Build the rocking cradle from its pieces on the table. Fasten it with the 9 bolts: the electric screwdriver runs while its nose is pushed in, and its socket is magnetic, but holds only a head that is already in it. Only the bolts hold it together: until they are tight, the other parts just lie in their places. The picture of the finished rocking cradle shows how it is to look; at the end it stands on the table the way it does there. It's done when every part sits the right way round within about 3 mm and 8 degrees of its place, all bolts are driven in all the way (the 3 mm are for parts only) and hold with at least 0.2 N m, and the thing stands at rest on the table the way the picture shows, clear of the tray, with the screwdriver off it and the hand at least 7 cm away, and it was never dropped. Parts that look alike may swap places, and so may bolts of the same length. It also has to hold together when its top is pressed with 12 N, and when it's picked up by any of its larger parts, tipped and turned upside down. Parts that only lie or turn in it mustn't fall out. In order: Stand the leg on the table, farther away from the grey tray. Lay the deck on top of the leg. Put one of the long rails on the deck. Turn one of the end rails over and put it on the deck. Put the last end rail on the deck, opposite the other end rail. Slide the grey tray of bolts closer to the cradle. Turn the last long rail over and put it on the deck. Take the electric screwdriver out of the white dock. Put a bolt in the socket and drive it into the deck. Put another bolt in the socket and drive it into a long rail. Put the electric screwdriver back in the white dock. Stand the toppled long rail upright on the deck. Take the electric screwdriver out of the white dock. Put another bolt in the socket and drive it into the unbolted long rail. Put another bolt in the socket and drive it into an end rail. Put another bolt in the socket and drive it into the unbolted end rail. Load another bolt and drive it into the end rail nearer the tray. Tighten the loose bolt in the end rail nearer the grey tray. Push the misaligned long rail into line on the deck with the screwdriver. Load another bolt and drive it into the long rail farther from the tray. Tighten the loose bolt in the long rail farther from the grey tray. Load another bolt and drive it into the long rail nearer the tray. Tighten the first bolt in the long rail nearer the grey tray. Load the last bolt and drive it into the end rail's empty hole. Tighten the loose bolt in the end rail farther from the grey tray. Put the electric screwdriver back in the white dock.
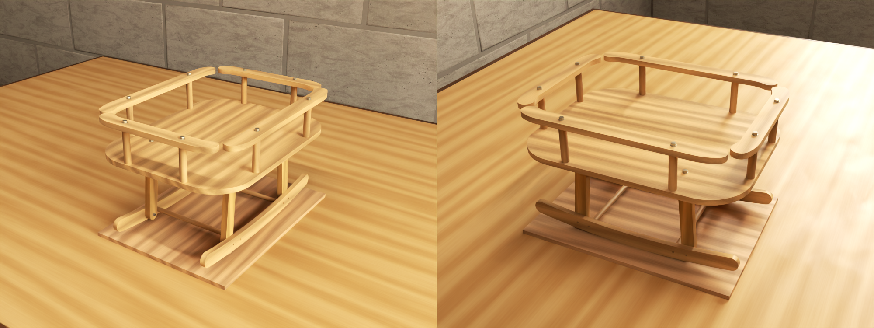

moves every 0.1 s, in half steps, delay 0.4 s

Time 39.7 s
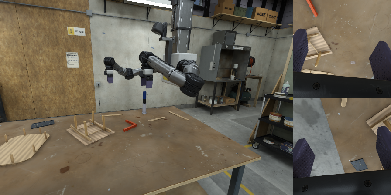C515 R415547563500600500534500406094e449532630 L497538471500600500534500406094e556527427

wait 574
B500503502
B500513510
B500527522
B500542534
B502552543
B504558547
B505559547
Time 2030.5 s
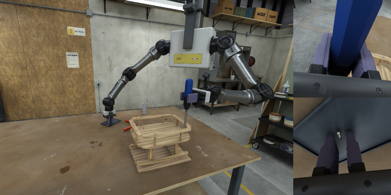C515 R423627517504600494582500557015e458528569 L539536396412501452452500588032e658539439

R500500500500500500497
hold
hold
hold
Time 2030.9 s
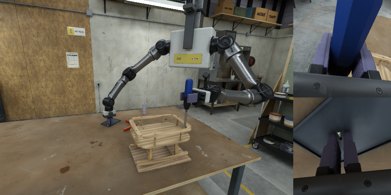C515 R422627517504600494582500557009e457528569 L539536396413501452452500588032e658539439

hold
hold
hold
hold
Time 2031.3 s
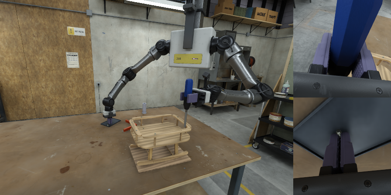C515 R422627517504600494582500557003e458528569 L539536396412501452452500588032e658539439

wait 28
R500494497 L500492500
R500478497 L496474504
R500464497499506499500 L491452514
R502458496495518494500 L482430530e491478470
R509458492491534490500 L474424546
R522458488488548484500 L464434561
R533458483485556478500 L456448568
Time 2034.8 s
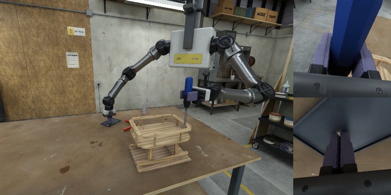C515 R423624517504600494583500556003e457527570 L538533397413502451451500587032e658538438

R539464483485558475500 L453460576
R543472482487558474500 L453470579
R548476478490558471500 L451476580
R551478475490558468500e503492521 L450482581
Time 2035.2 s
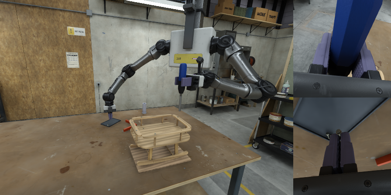C515 R426615515510598485595495531003e455522577 L532518407413502451451501587032e654535432

R549476474491556467500 L450488581
R551478475493554466500 L448494583
R553480475495554462500 L448502586e423538555
R553480475496552460500 L447508587
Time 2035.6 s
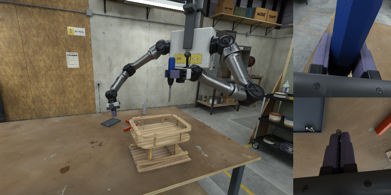C515 R436608510519593470597477489003e456520584 L522512424413502452452501587032e639539433

R552480477497550459500 L448512586
R553478475498548456500 L450514581
R559480473499548455500 L450518581
R558480474501546453500 L450522581
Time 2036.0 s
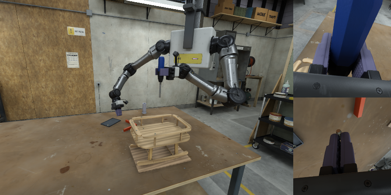C515 R447604505528585456575452455003e457519588 L510512443412502452452501588032e623547442

R555480474501544450500 L452534577
R552480474501540450500 L456548570
R555478474502538449500 L465562559
R555478471505538446500 L477564543
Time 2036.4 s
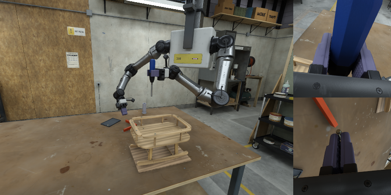C515 R459599499535574443535433434003e459520591 L499516461413501452452501588032e609552455

R555476471507536445500 L488554525
R552474471507532445500e514516501 L495538510
R552472474505530444500 L499518501
R548472475507528442500
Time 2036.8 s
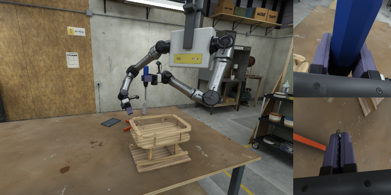C515 R471595494542561432487430430003e463524593 L491527475413501452452501587032e602555468

R549472474508526441500
R546470474508522441500
R545464472508520441500
R536464475508516447500
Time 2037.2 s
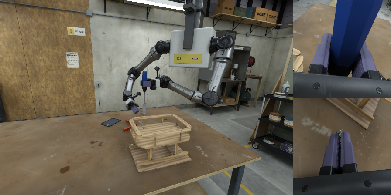C515 R482589488547545424444449435003e466528594 L490534477412501452452501588032e604557472

R521470481506510459500
R508480488504506472500
R502490493
R501496499
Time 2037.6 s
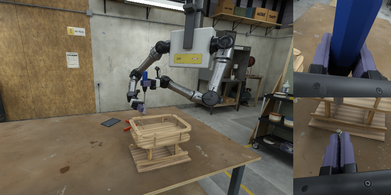C515 R492582482550529418419484444003e471532593 L490534477412502452452501588032e604557472

R500498500500500500500
hold
hold
hold
